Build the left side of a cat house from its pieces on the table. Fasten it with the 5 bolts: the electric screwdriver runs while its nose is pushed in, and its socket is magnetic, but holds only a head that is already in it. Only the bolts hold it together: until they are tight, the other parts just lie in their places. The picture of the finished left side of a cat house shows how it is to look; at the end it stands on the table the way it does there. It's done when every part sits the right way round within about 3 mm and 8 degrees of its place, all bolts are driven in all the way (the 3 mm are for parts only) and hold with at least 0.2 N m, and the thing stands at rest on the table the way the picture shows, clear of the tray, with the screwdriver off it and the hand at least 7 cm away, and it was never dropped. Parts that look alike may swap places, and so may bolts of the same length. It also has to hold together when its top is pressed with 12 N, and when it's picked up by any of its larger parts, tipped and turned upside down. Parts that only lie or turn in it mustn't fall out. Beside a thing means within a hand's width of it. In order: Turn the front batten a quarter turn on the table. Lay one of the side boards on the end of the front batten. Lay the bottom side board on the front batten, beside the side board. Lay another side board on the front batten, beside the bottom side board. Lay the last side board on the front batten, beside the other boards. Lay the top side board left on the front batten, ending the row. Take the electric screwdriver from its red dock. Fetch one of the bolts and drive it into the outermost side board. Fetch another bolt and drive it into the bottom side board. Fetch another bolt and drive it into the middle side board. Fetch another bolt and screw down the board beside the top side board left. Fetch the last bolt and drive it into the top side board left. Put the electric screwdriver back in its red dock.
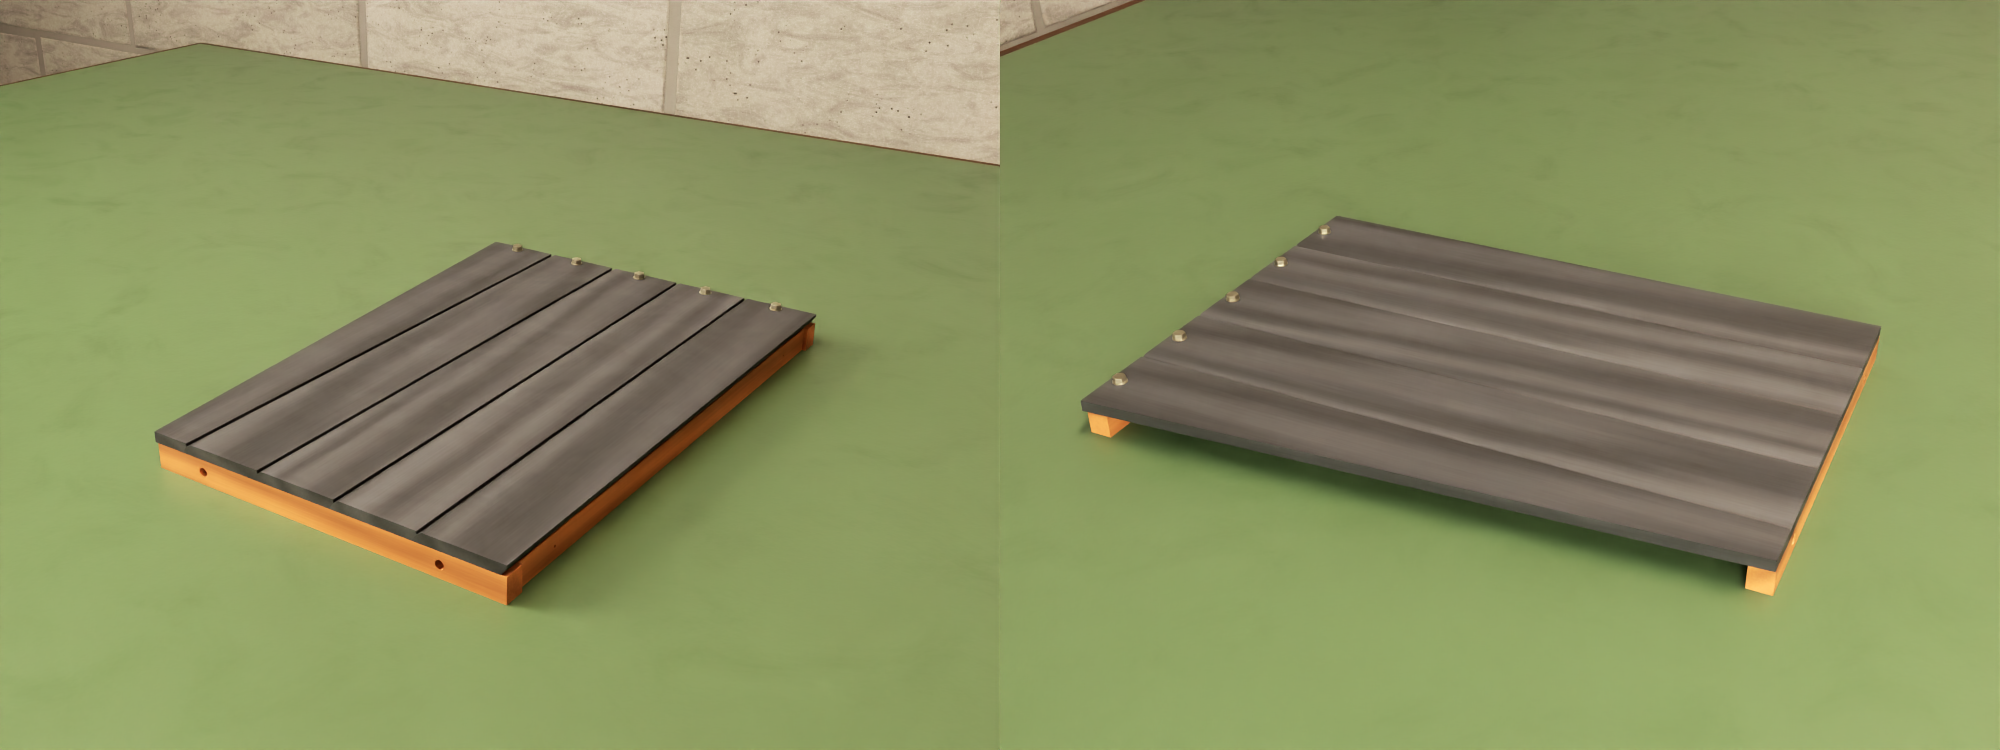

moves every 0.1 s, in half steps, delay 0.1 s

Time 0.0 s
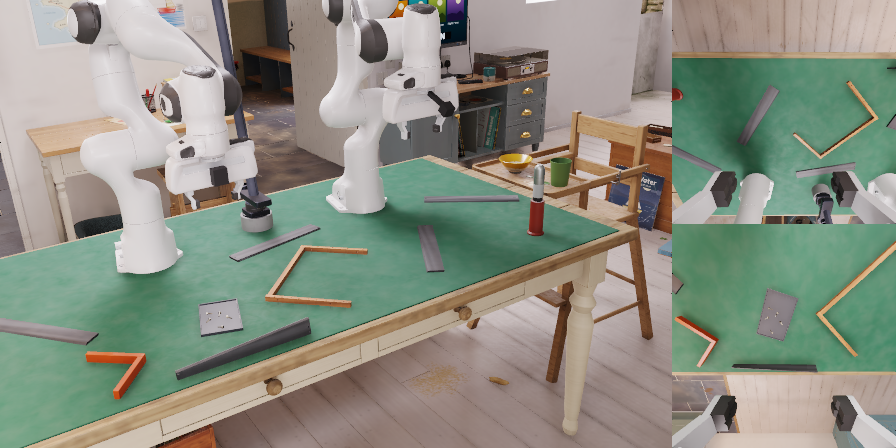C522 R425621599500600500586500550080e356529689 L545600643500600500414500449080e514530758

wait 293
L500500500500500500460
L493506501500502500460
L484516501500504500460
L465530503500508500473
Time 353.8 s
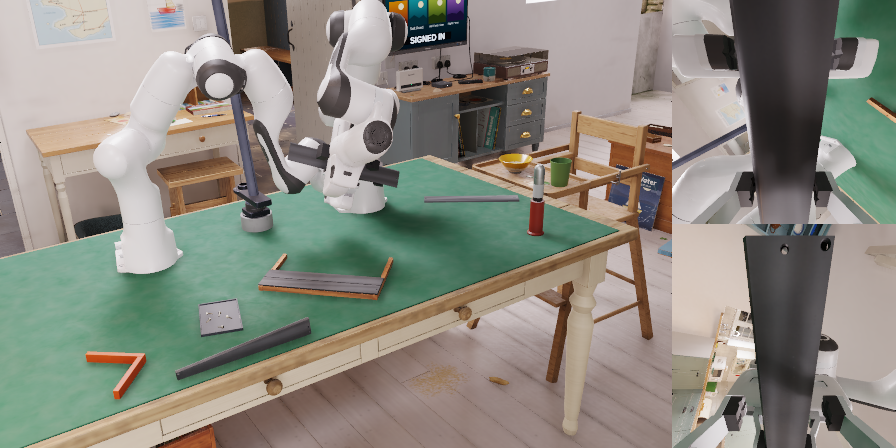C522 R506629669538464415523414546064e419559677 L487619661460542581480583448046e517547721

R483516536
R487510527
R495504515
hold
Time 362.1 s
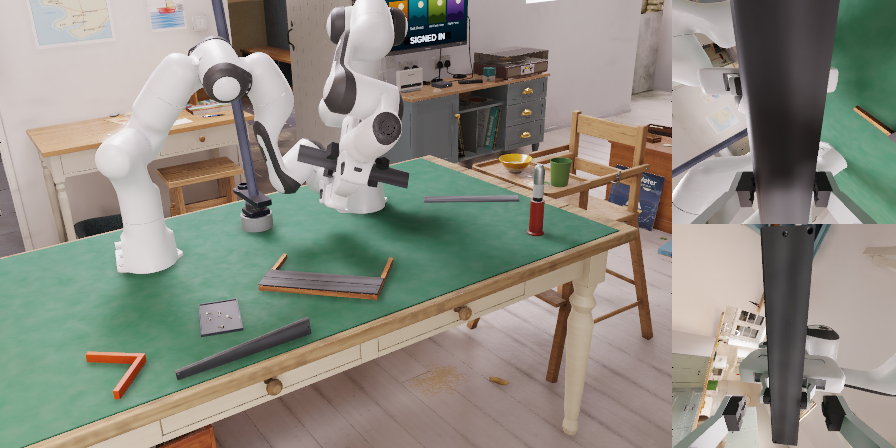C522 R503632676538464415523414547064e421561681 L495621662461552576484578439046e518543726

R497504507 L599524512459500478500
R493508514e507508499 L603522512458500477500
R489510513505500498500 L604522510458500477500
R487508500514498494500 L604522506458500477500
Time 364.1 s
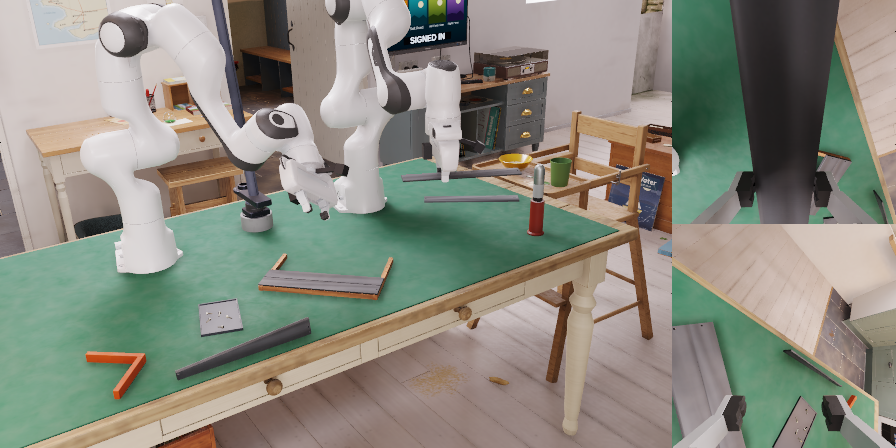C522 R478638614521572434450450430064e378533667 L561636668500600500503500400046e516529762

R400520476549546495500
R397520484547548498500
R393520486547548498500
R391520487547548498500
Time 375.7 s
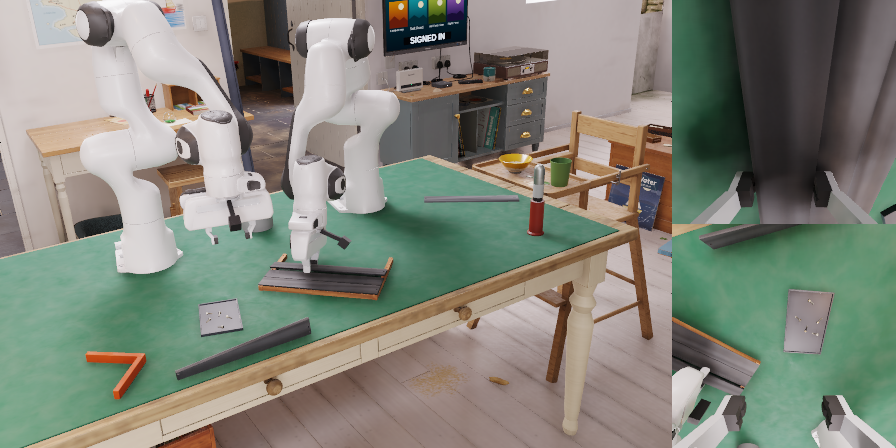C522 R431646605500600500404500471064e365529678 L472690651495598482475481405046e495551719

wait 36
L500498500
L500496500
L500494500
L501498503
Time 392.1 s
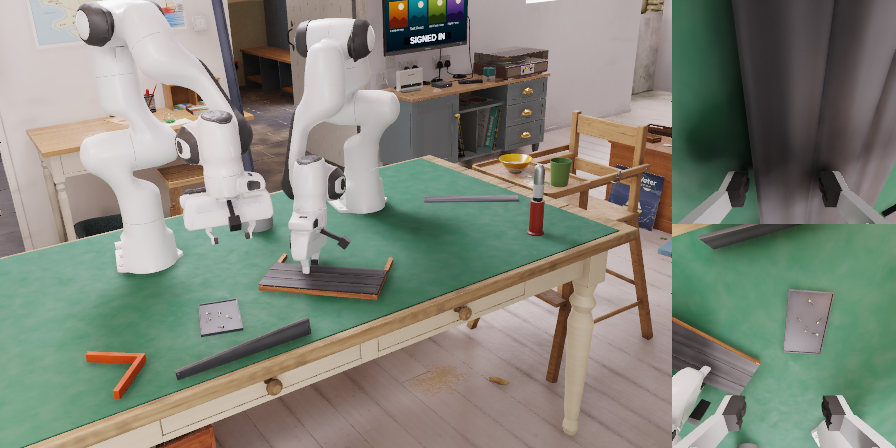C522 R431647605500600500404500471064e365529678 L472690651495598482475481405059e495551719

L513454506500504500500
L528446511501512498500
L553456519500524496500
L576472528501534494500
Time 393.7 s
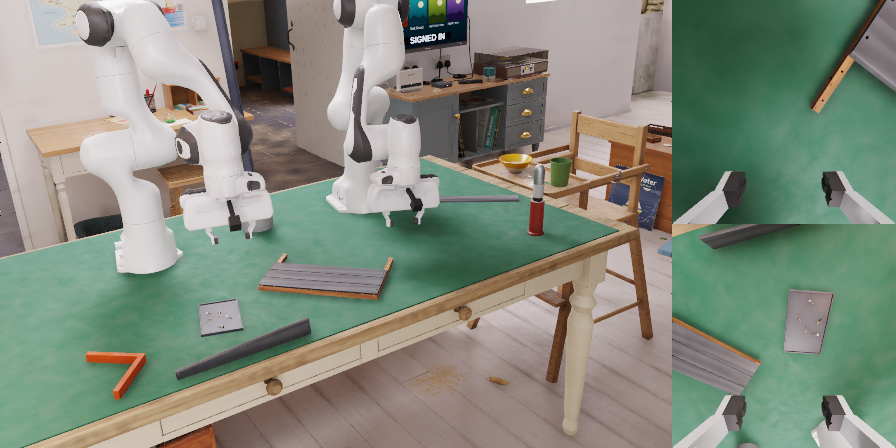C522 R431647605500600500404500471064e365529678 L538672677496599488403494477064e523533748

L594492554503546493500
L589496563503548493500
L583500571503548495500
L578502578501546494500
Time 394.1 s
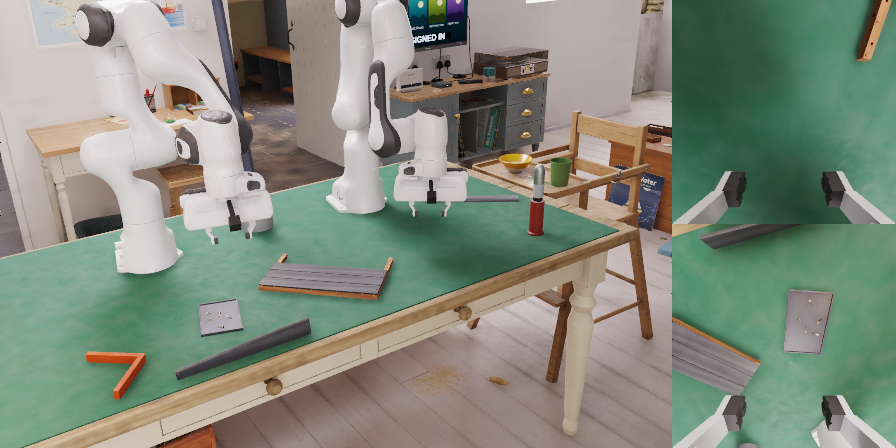C522 R431647605500600500404500471064e365529678 L557671689497600491401498514064e523532753

L570504585501546494500
L563508590503546493500
L559510593503544495500
L557512594503544495500
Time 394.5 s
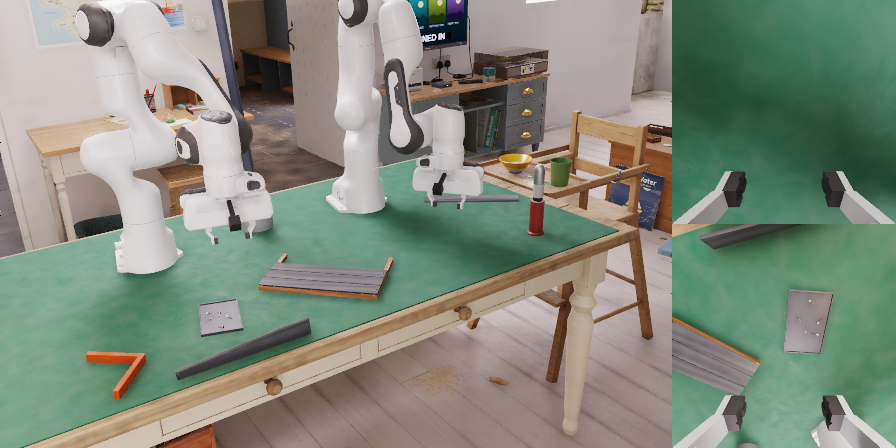C522 R431646605500600500404500471064e365529678 L572672707498600492412502547064e524531756

L556512591503544495500
L556514591504546495500
L556512591504546495500
L556510591504544497500
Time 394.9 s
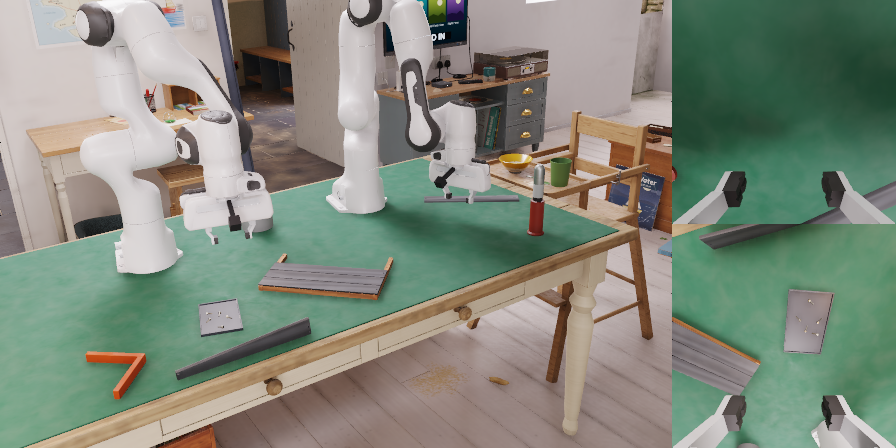C522 R431646605500600500404500471064e365529678 L584675726498600495433503574064e528531760

L558510592504544497500
L557510594504544497500
L559508593502544496500
L557508594502546496500
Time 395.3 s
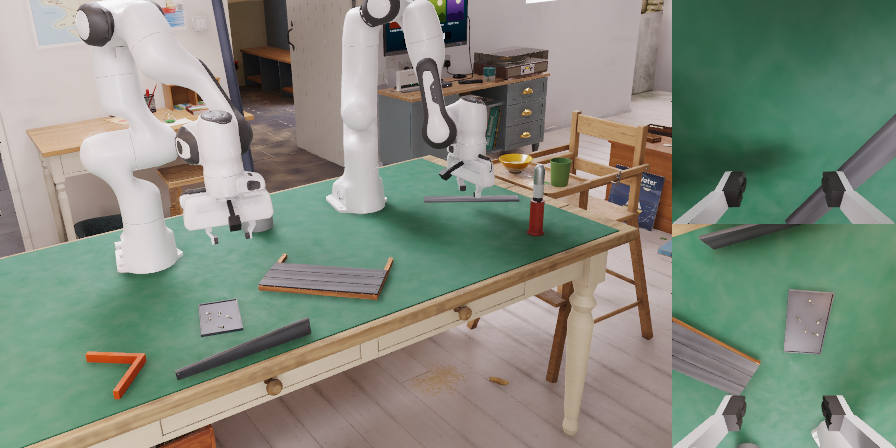C522 R431647605500600500404500471064e365529678 L595677746499600497462502593064e535533765

L557510594504546497500
L552510590504542497500
L549510582504538497500
L541508567504532497500
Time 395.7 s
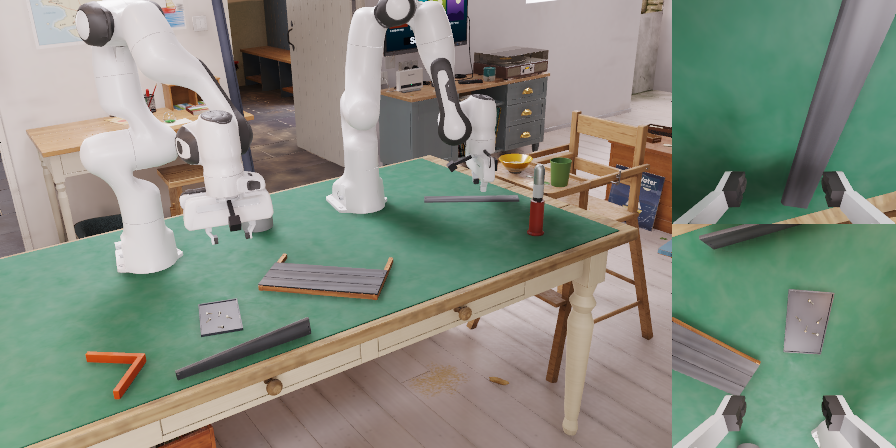C522 R431647605500600500404500471064e365529678 L607679765500600499495501600064e543535772

L528506547501522498500
L516502526501510498500
L506500510
hold
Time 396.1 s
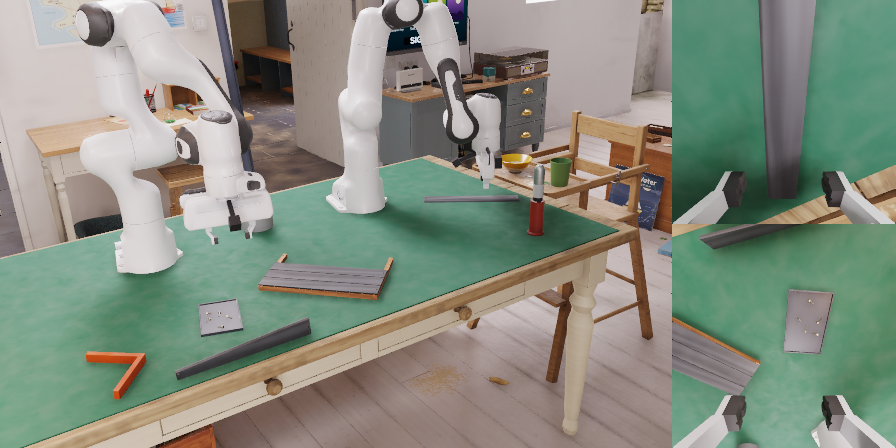C522 R431647605500600500404500471064e365529678 L612680774500600500509500600064e547537776

L500500500500500500500
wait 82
L500500500500500500492
L505502498
L514506498
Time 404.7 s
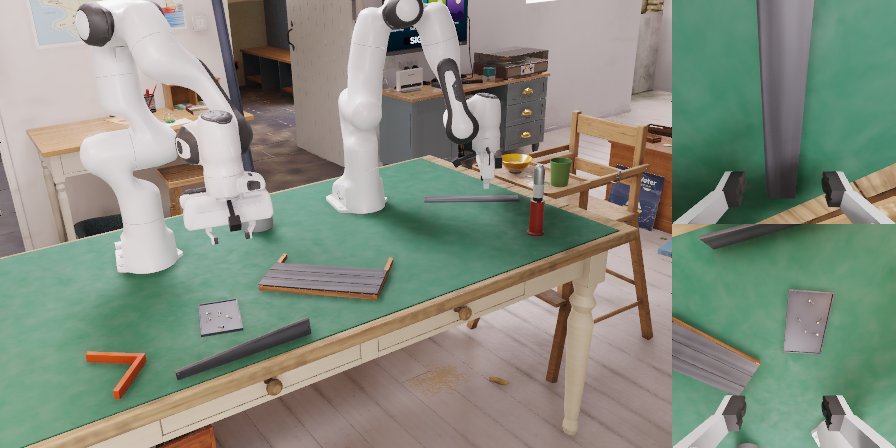C522 R431646605500600500404500471064e365529678 L612680774500600500509500600064e547537776

L534512494
L554518490500502500500
L568524488
L575528487500502500500
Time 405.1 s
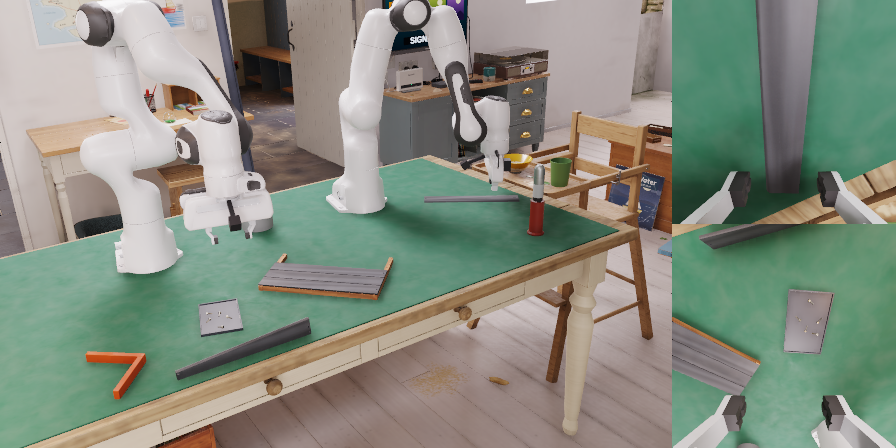C522 R431646605500600500404500471064e365529678 L621683772500600500510500599056e553540776

L573526491500502500500
L564522491
L545520495
L521524497
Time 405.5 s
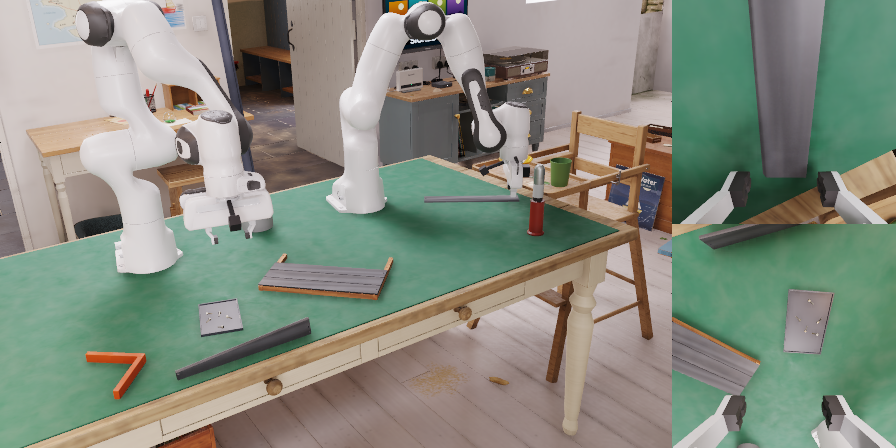C522 R431646605500600500404500471064e365529678 L635688770499600500511500599056e564548776

L506524501
L503518499
L500512500
hold
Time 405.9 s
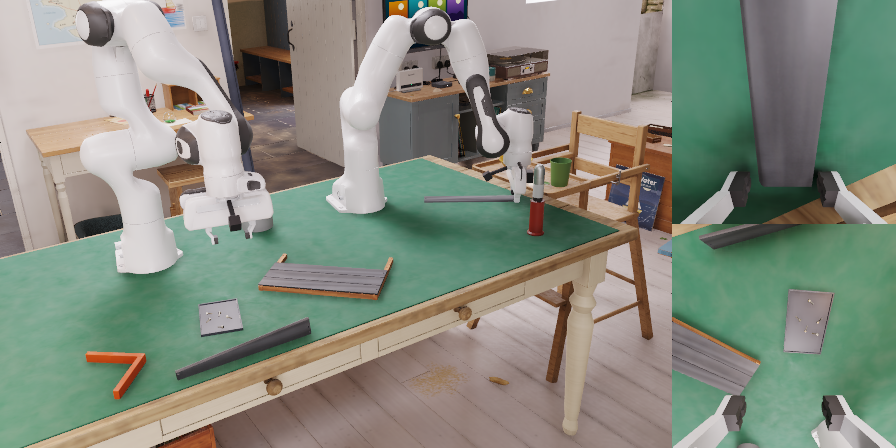C522 R431646605500600500404500471064e365529678 L637693770500600500511500599056e568552776

hold
L500502500
L500502500500502500500
L500502500
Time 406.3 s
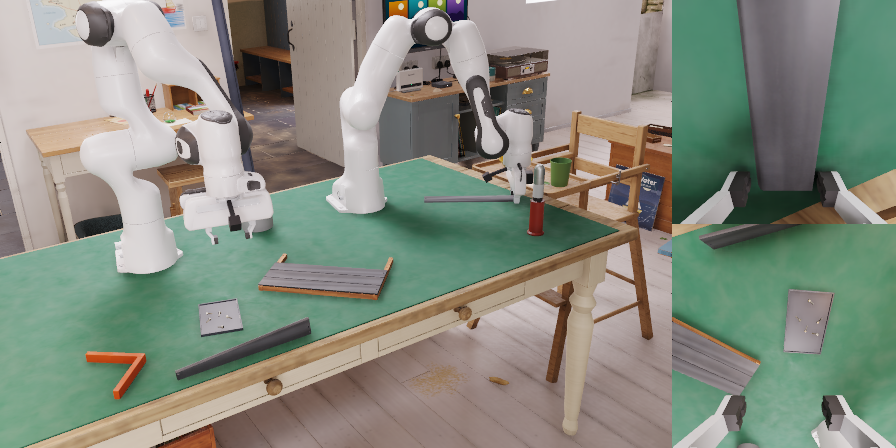C522 R431647605500600500404500471064e365529678 L637693770500600500511500599056e568552776

hold
L500502500
hold
L502502501
L502504501
hold
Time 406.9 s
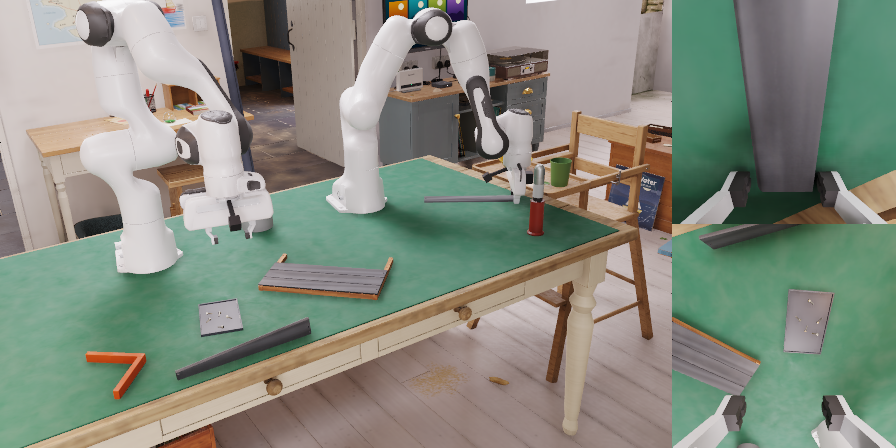C522 R431646605500600500404500471064e365529678 L637694770500600500512500599056e569553777

hold
L500504500
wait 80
L498502499
L498500499
L498500499500500500497
L500500500500500500496
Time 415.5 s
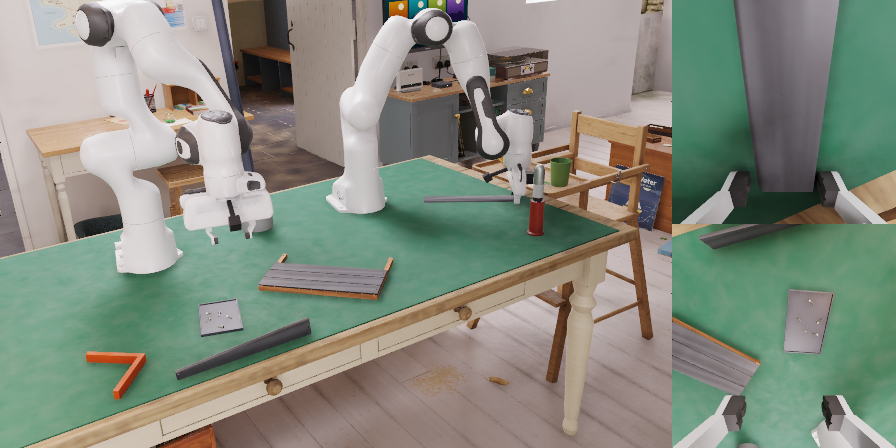C522 R431646605500600500404500471064e365529678 L637694770500600500512500599056e569553777

L500500500500500500509
L500500500500500500497
hold
L500500500500500500497
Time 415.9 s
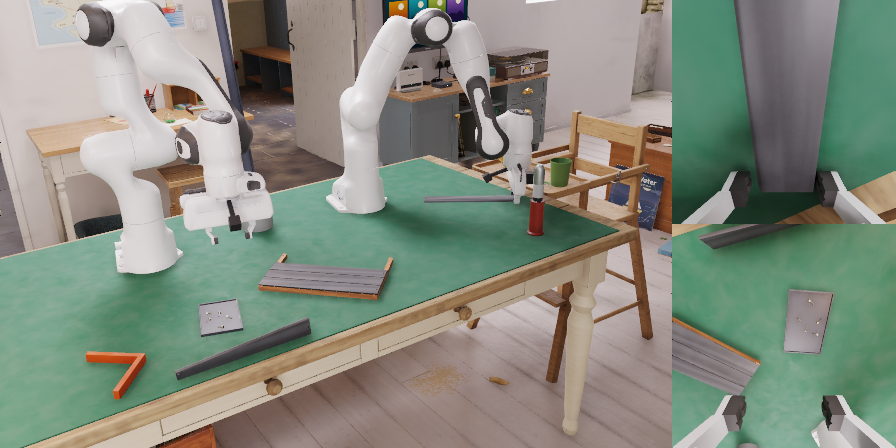C522 R431647605500600500404500471064e365529678 L637694770500600500512500599054e569553777

L500500500500500500497
hold
L500500500500500500497
L500500500500500500497
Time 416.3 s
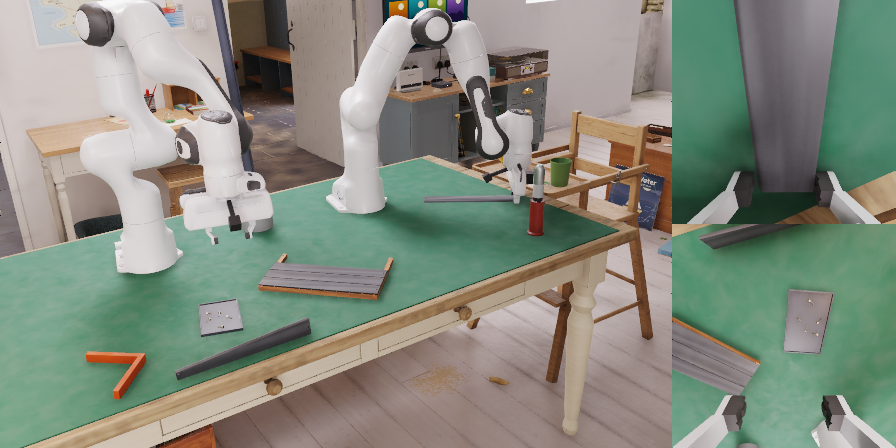C522 R431646605500600500404500471064e365529678 L637694770500600500512500599047e569553777

L500500500500500500497
hold
hold
hold
hold
L500500500500500500496
L500500500500500500509
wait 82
R500500500500500500497
R505496504502506501500 L497500492500494500500
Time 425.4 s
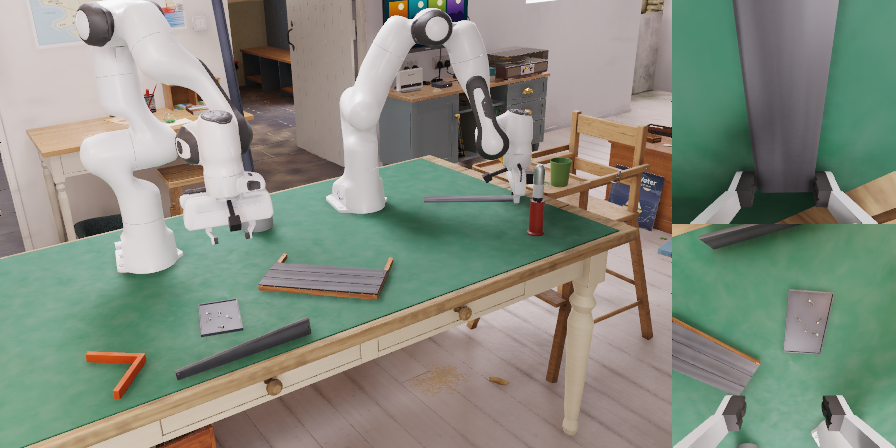C522 R431647605500600500404500471064e365529678 L637694770500600500512500599046e569553777

R514488509504516502500 L492500480500484500500
R532474517506532501497 L485498466500476500500
R548462525509548500500 L480498459500470500500
R560454533511558501497 L474500457502466501500
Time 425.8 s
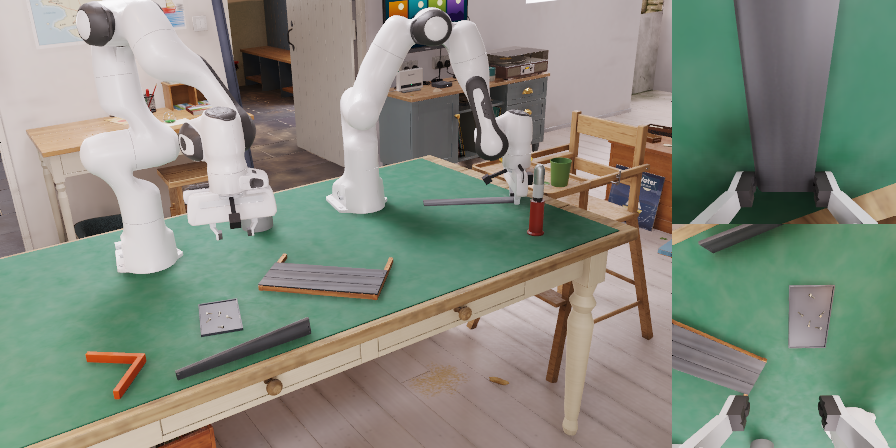C522 R434644607500600502401500483058e365529678 L635693766500600499501501600046e568552774

R564452538513564502500 L470502457502466501500
R566450538513564502497 L470500457500468500500
R565448536513566502500 L466502459500470500500
R565452536513566502497 L466502459500470500500
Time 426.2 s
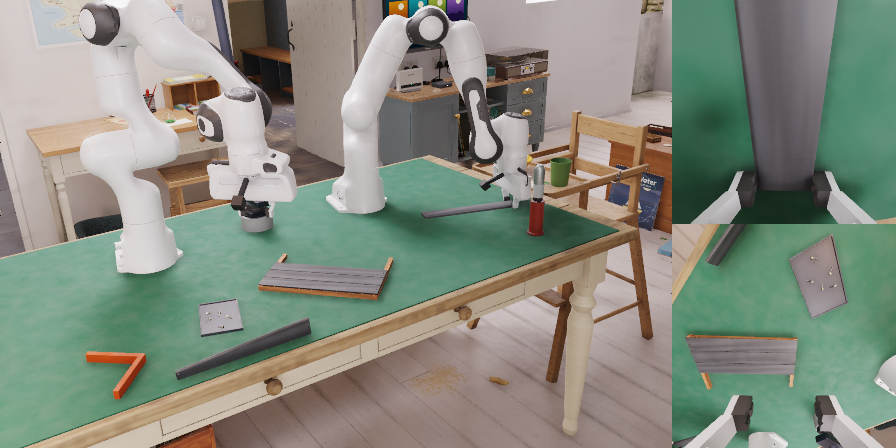C522 R447634614502600510404499529052e366529680 L629693757500600500476501597045e566550768

R567458537513566502500 L465502458502470501500
R569470540514564502497 L465502458502472501500
R572480539514564502500 L465502458500474500500
R576492541515564505497 L461502461500474500500
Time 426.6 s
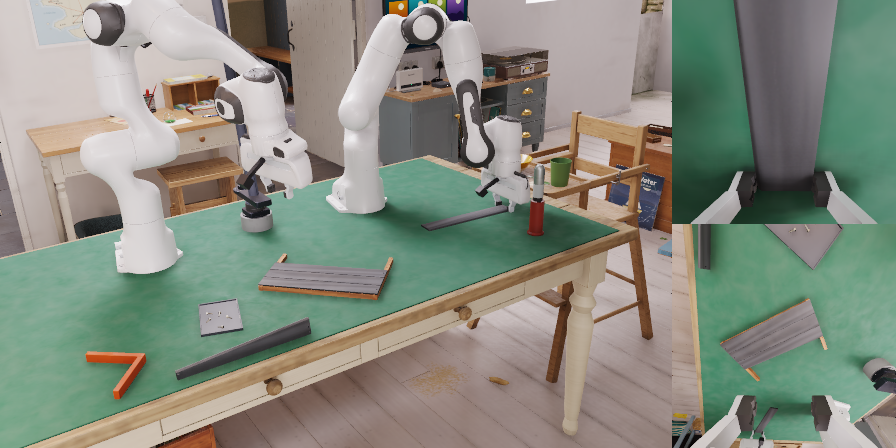C522 R461625622506598517430493571046e368529680 L622693749501600500455500589046e563548761

R580500541516564508500 L460502463500474500500
R583514540518564509497 L460502463501476503500
R586524539518564509500 L462502464501476503500
R587536535520562510497 L465504463500476500500
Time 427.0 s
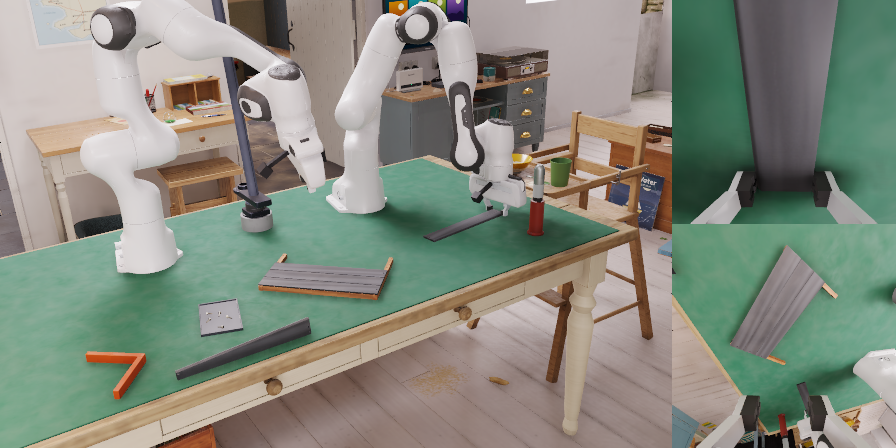C522 R477625631511597524471480594040e374531672 L614693741501600500438501579046e560547756

R588542534521562512500 L465504463500478500500
R586550528521562512497 L461504461501478503500
R585554526520562514500 L460502459501478503500
R583560520522562515497 L459502460500480500500
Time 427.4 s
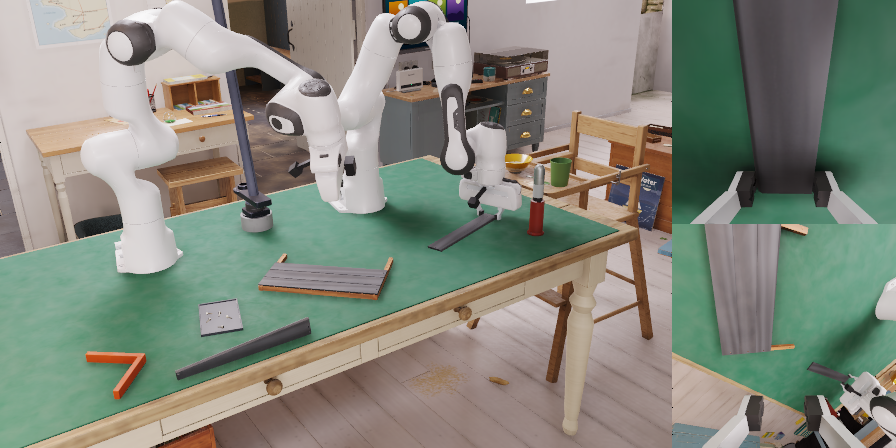C522 R495633638515594532519466592034e385537659 L607694733501600500425501566046e556546751

R584562519523560516500 L463502462500480500500
R585564517523560518497 L463504462500480500500e480500468
R583564516524560518500 L463504462501480503500
R583564518524558518497 L464504460501482503500
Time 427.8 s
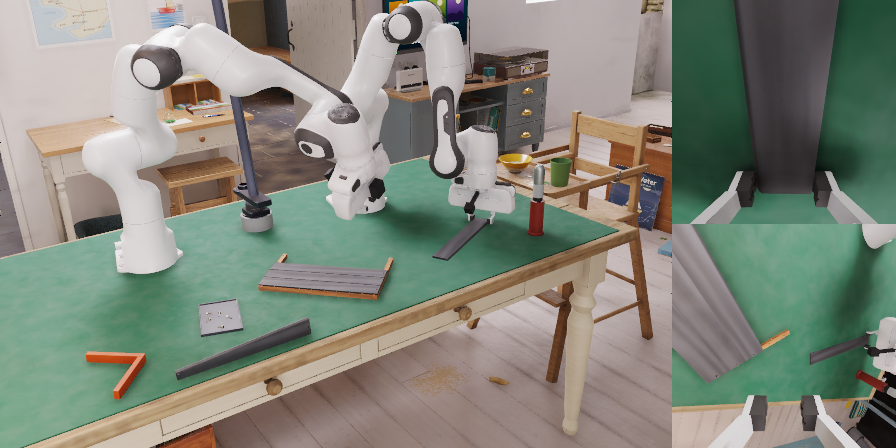C522 R513645642518590540562458567028e400549650 L599694724501600499415501553046e552545745

R583564518524558520500 L464504460502482501500
R584566519524558523497 L469502467502484501500
R586568515526556524500 L476502475499488502500
R586566515526554524497 L487502485499494502500
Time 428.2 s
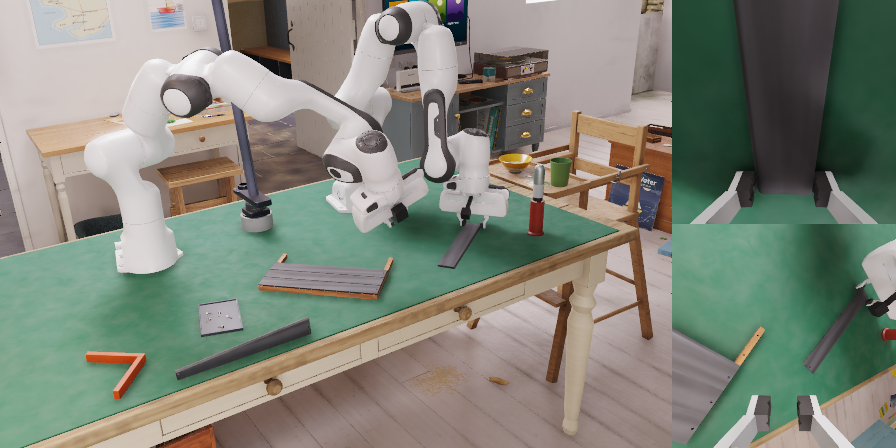C522 R531658647522585548589462525022e415564647 L592694717501600500409501541046e548545740

R586564515526554524500 L495500493500500500514
R585562517526554524497 L499498497
R581562517524550523500 L500496500499500502520
R562560514517536515497
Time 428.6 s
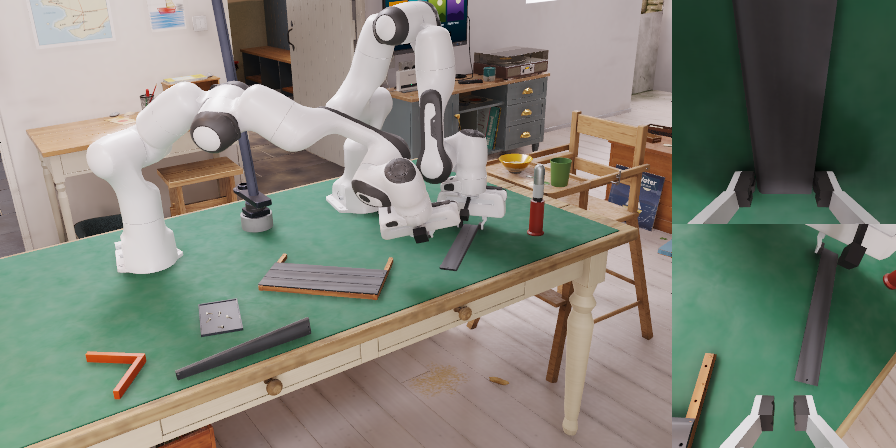C522 R549672650526580555596481482016e428587649 L590693715501600500408501538056e546545739

R540558508510522507500 L503496499500500500500
R520548501504512502497 L499498493
R507536499 L494500486
R503520499499500497497 L485500471
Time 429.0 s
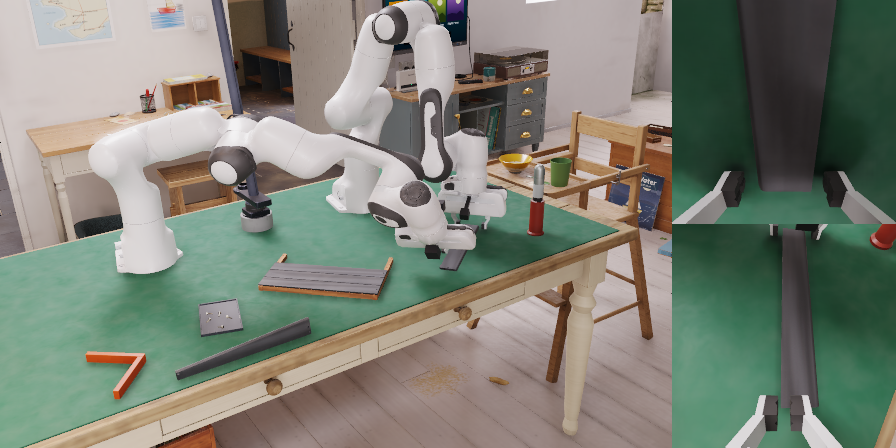C522 R558683653529577557592493462010e433607653 L590693714501600500407501538066e546544739

R501510498501500498500 L480500455499500497500
R500502500501500498497 L475500441
R501498498 L472502438499502497500
L475500437499502497500
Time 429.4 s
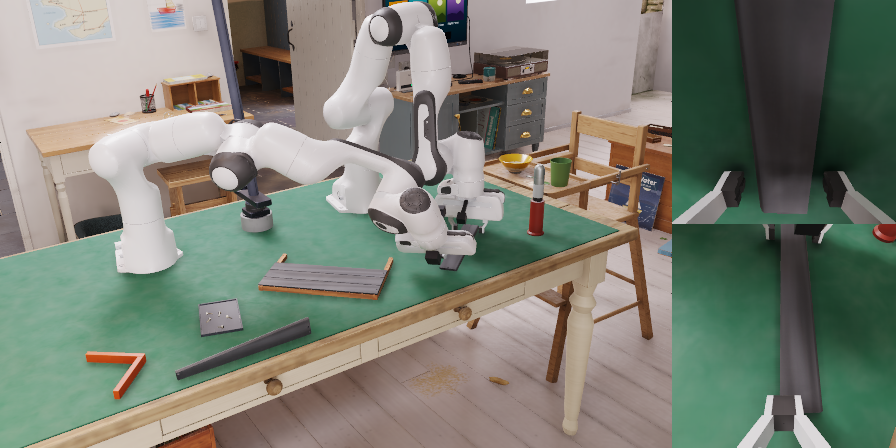C522 R558686652530577557592492462000e433610654 L586693706502600499407502538066e543545735

L476500444499500497500
R500500500 L482500458
L489500472
L495500487
